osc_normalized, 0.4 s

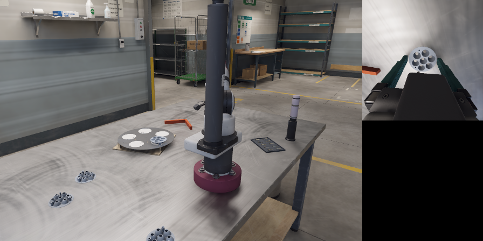R 241 -316 18, 0 0 -100, -87 50 0, 80. Camera -425 704 510, 61 -72 -33, -77 -64 -1

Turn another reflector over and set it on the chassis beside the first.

[0.000, 0.000, 0.000, 0.000, 0.000, 0.000, -0.73]
